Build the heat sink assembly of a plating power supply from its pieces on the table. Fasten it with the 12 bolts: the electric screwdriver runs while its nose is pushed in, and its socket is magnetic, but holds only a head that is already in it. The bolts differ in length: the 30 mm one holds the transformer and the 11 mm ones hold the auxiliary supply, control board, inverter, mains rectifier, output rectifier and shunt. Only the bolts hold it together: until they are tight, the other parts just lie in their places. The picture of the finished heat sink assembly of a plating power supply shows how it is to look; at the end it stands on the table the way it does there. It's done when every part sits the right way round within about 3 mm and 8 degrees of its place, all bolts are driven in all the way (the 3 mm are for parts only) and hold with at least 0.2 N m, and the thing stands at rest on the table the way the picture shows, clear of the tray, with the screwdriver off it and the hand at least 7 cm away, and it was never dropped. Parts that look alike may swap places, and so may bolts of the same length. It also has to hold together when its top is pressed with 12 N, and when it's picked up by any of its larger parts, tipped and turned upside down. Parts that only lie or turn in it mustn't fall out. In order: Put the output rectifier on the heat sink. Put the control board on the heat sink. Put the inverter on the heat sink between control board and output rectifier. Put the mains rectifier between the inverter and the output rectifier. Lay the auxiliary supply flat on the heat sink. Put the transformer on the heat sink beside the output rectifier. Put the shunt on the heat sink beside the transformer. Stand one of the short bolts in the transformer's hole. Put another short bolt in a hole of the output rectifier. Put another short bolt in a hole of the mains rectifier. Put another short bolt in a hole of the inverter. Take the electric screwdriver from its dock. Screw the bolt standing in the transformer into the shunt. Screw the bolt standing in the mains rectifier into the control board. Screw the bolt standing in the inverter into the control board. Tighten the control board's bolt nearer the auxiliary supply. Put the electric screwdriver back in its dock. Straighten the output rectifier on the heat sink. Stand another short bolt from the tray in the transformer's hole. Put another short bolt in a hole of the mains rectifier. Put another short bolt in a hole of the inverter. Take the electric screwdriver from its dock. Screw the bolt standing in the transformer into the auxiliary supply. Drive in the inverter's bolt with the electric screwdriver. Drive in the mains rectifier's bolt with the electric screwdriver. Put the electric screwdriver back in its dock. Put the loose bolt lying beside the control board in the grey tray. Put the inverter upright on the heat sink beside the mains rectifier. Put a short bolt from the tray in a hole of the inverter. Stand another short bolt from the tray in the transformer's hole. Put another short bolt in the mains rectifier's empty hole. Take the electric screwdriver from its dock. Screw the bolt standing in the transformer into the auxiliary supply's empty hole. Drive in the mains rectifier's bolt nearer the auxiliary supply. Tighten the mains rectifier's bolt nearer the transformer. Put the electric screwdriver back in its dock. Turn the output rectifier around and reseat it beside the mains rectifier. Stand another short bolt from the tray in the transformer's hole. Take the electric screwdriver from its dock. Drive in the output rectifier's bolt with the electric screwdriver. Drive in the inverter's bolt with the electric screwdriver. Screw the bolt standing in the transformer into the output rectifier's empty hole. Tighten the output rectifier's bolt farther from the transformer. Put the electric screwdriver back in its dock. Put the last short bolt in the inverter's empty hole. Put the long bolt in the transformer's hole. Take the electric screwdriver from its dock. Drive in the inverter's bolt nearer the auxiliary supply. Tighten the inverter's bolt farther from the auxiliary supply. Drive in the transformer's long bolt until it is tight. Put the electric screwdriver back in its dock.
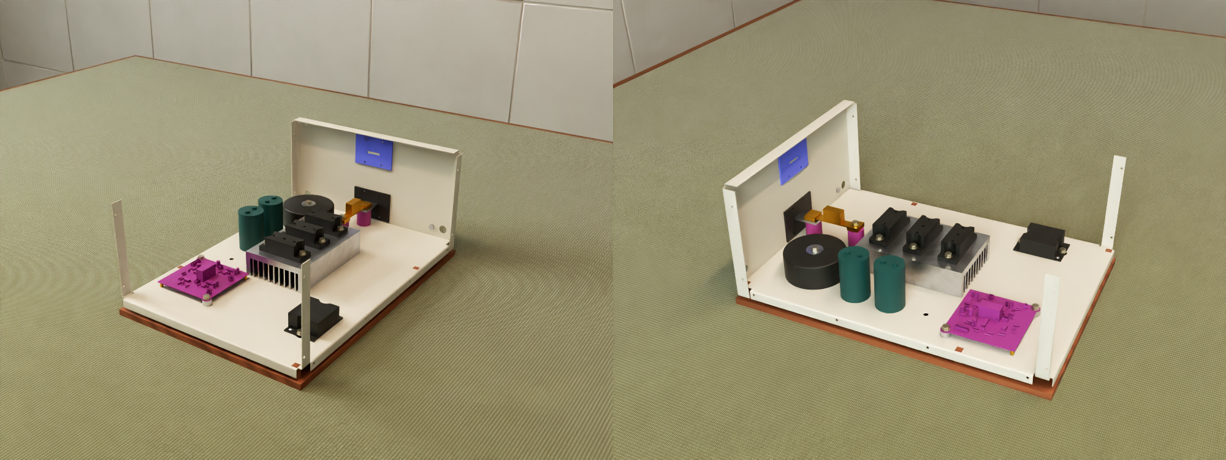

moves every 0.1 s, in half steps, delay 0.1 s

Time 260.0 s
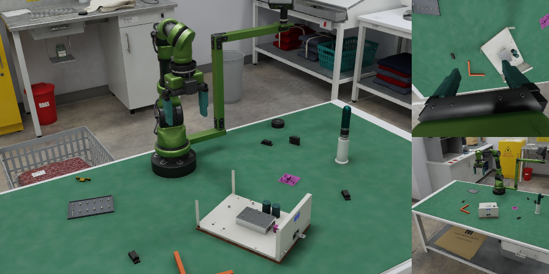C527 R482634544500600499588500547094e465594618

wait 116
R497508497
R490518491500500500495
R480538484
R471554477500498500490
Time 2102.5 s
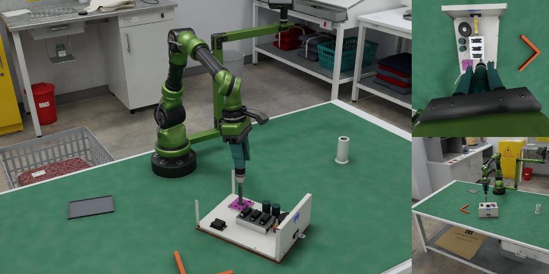C527 R521667537513599492457499410032e478597610

hold
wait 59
R501500498
R503506497
R504512495
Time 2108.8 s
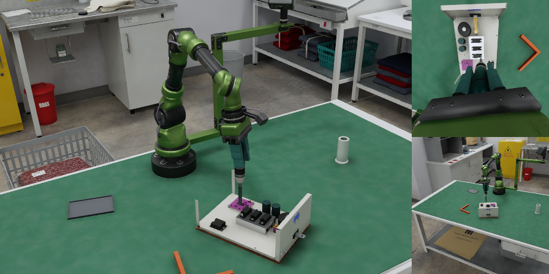C527 R521667537514599492456499410032e478597610

R504520495
R504522495
R502518494
R501510496
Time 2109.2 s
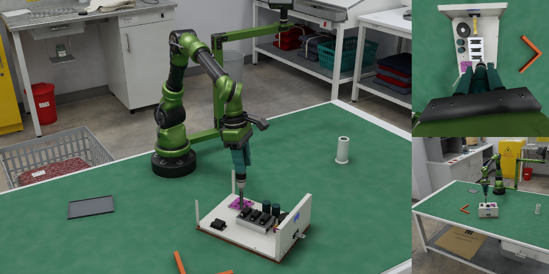C527 R522671536514599492456499410032e480598609

R501504498
hold
hold
hold
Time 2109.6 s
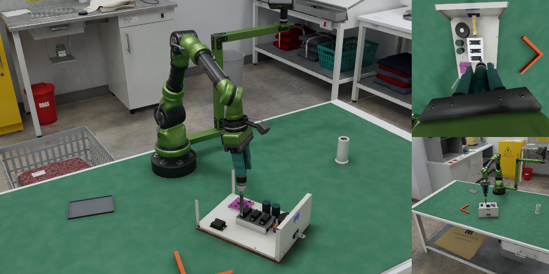C527 R522673535513599492456499410032e480598608

hold
R499498502
hold
R499500502
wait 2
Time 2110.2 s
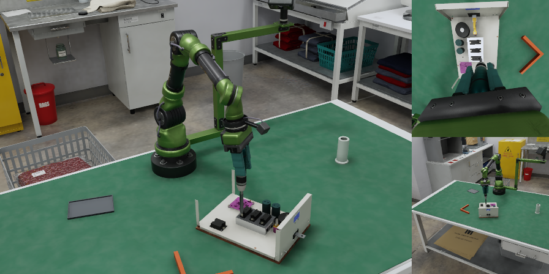C527 R522673536513599492456499410032e480598608

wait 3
R499502502
R499506502
hold
R500504500
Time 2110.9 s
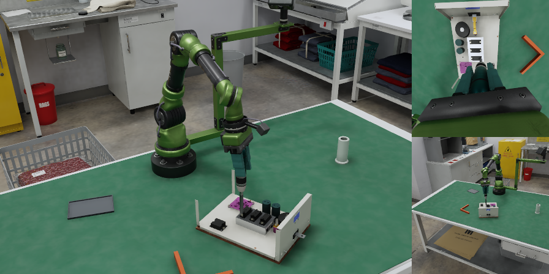C527 R522674536514599492456499410032e480598608

R500504500
R500504500
hold
hold
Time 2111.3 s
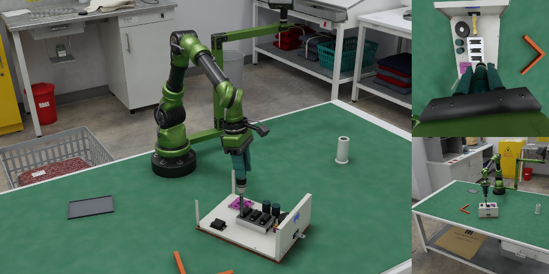C527 R522675536514599492456499410032e480598608

hold
hold
hold
hold
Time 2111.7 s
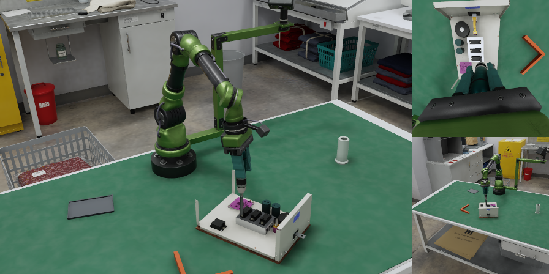C527 R522675536514599492456499410032e480598608

hold
hold
R498502499
hold
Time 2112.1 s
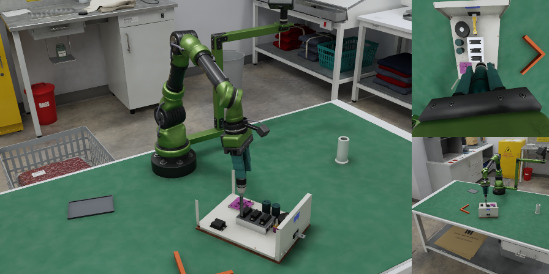C527 R522675536514599492456499410032e480598608

hold
hold
hold
R500502500
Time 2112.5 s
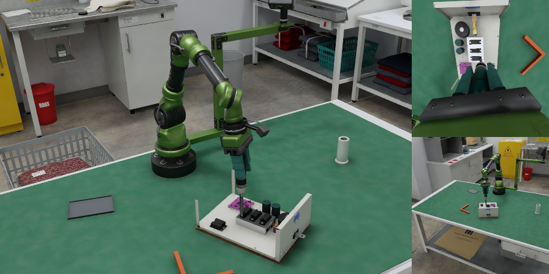C527 R521675536514599492456499410032e480598608

hold
hold
hold
hold
hold
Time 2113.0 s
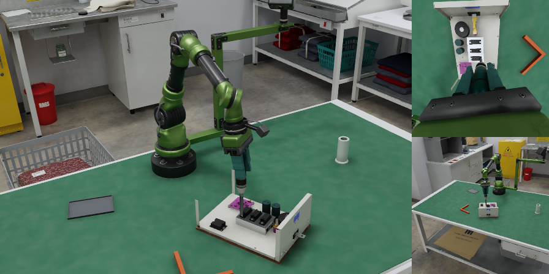C527 R522675536514599492456499410032e480598608

hold
hold
hold
hold
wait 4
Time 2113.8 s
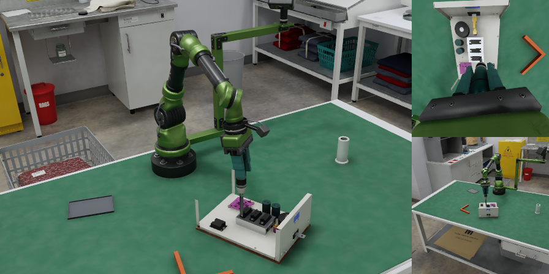C527 R522675536514599492456499410032e480598608

hold
hold
hold
hold
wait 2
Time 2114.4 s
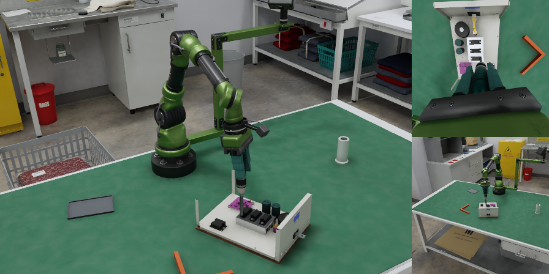C527 R522675536514599492456499410032e480598608

hold
hold
hold
hold
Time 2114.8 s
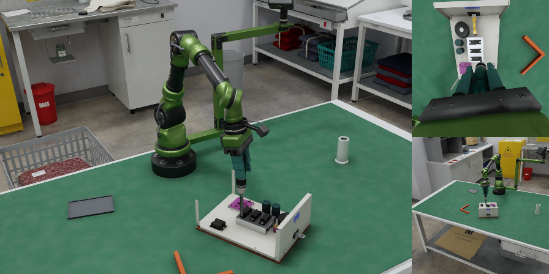C527 R522675536514599492456499410032e480598608

hold
hold
hold
hold
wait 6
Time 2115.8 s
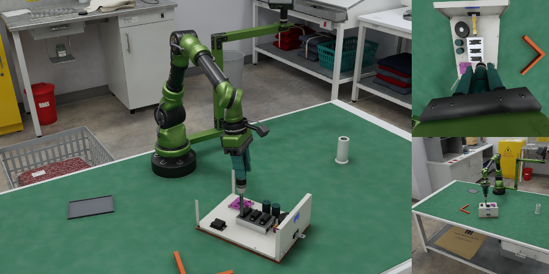C527 R522675536514599492456499410032e480598608

hold
hold
hold
hold
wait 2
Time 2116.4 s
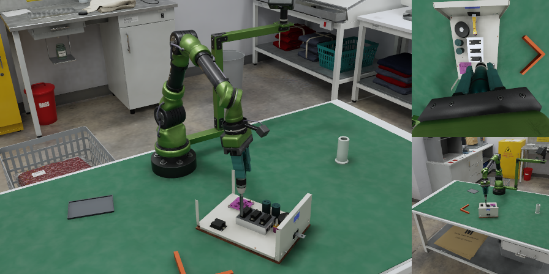C527 R522675536514599492456499410032e480598608

hold
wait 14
R502502501
hold
R504500501
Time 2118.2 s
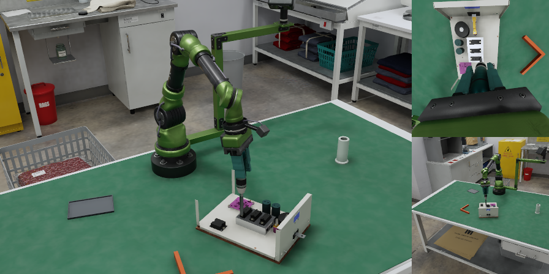C527 R522675536514599492456499410032e480598608

hold
hold
hold
hold
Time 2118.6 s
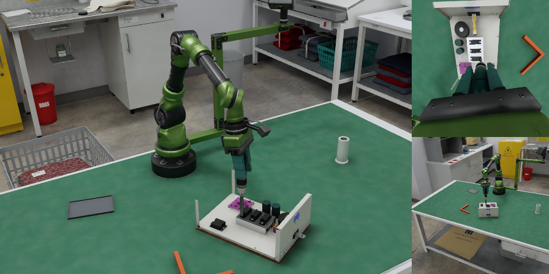C527 R522675536513599492456498410032e480598608

R502500501
hold
hold
hold
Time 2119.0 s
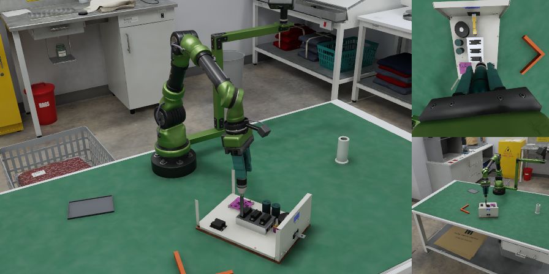C527 R522675536513599492456498410032e481598608

hold
hold
hold
hold
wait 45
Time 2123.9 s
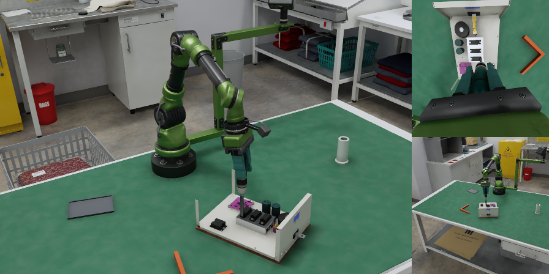C527 R522675536513599492456498410032e481598608

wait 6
R502498501
hold
hold
hold
hold
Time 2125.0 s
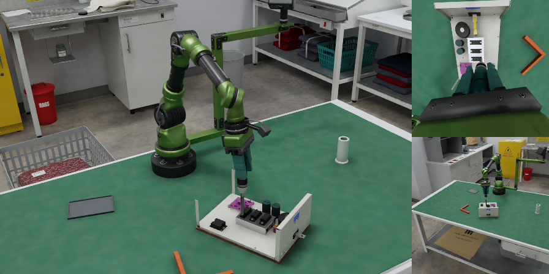C527 R522675536513599492456499410032e481599608

hold
hold
hold
hold
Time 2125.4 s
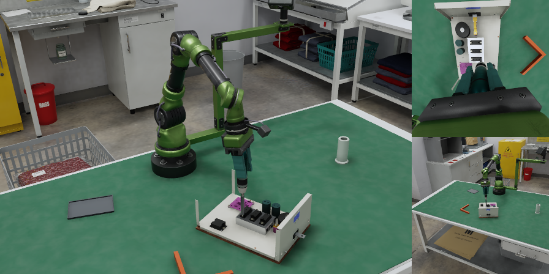C527 R522675536514599492456499410032e481599608

hold
hold
hold
hold
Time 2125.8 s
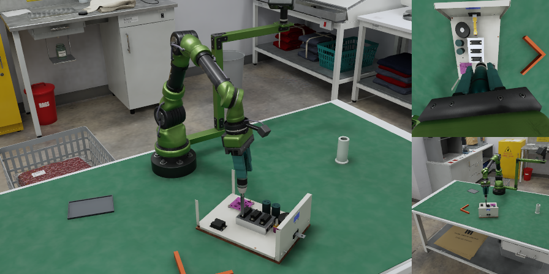C527 R522675536514599492456499410032e481599608

hold
hold
hold
hold
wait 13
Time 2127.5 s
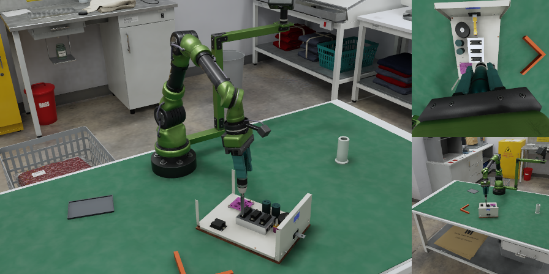C527 R522675536514599492456499410032e481599608

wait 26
R500500500
R501504498
hold
hold
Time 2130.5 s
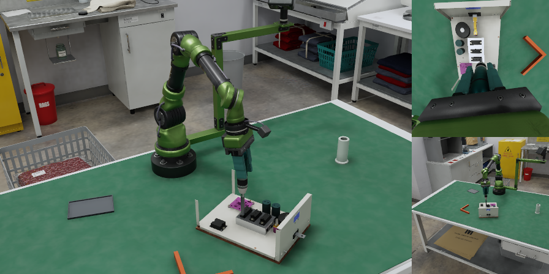C527 R522675536514599493456499410032e481599608

R498502499
hold
hold
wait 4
Re509500505
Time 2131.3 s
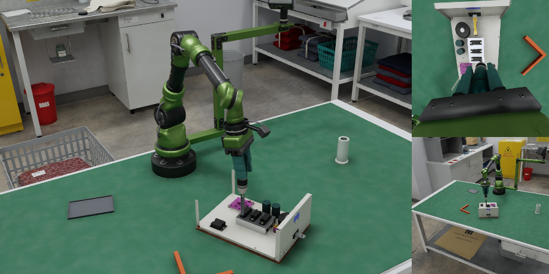C527 R522675536514599493456499410031e481599608

hold
hold
hold
hold
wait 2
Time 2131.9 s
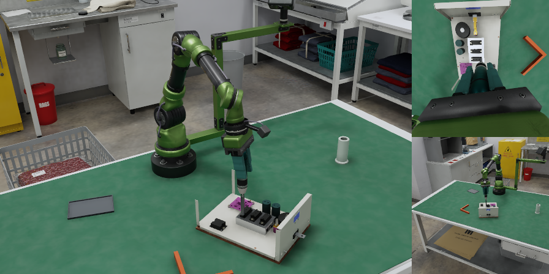C527 R522675536514599492456499410031e482599608

hold
hold
hold
hold
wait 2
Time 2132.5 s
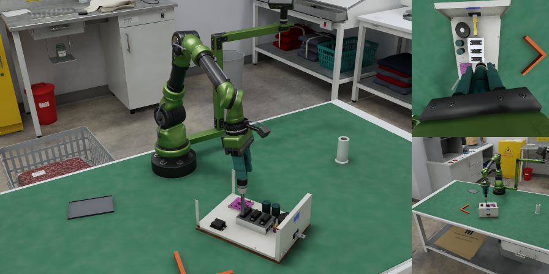C527 R522675536514599492456499410031e482599608

hold
hold
hold
hold
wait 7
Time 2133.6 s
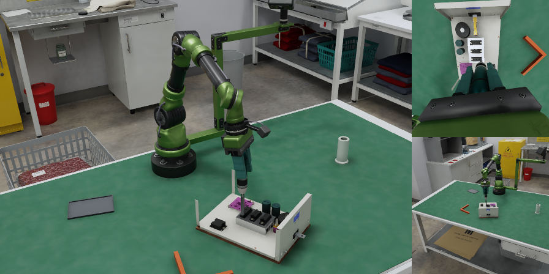C527 R522675536514599492456499410031e482599608

hold
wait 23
R500506500
R500510500
R501512498
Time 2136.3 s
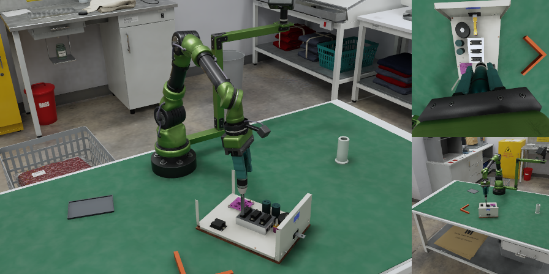C527 R522675536514599492456499410031e482599608

R501512498
R500512500
hold
hold
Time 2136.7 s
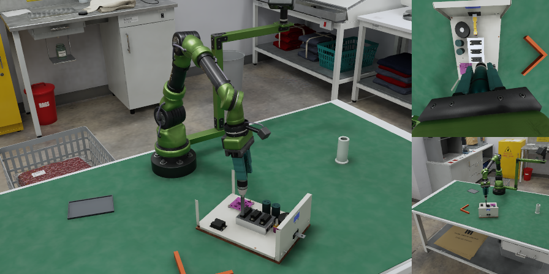C527 R522676536514599493456499410031e482599608

hold
hold
R500510500
R500512500
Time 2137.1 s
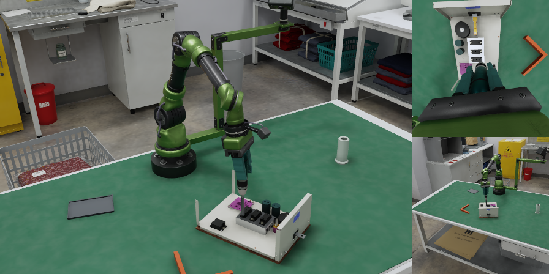C527 R522676536514599492456499410031e482599608

hold
hold
hold
hold
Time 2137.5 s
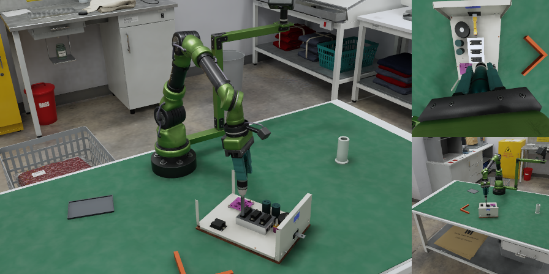C527 R522676536514599492456499410031e482599608

hold
R501512498
hold
hold
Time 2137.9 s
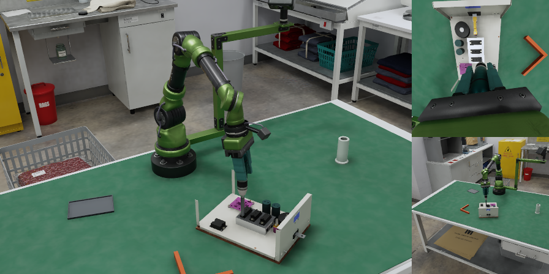C527 R522677536514599493456499410031e482599608

hold
hold
hold
hold
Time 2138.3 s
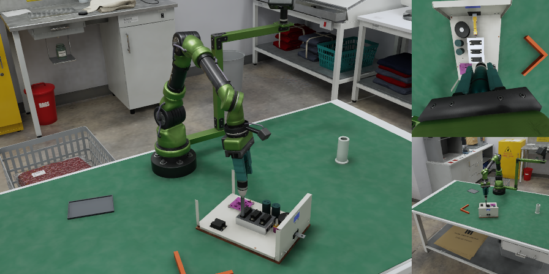C527 R522677536514599493456499410031e482599608

R500510500
hold
R500510500
hold
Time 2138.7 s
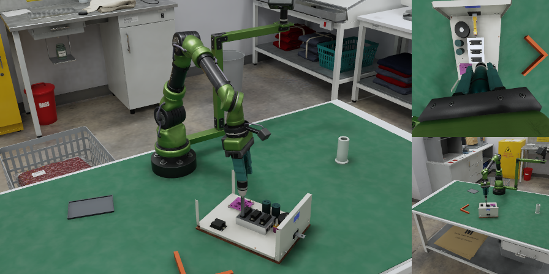C527 R522677536514599493456499410031e482599608

hold
R500510500
hold
hold
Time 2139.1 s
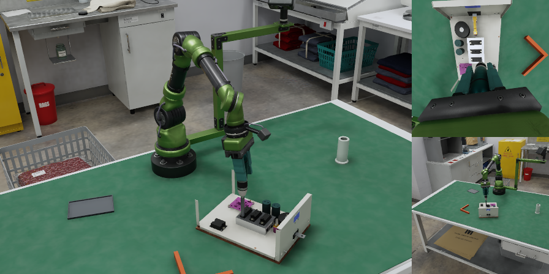C527 R522677536514599492456499410031e482599608

hold
hold
hold
hold
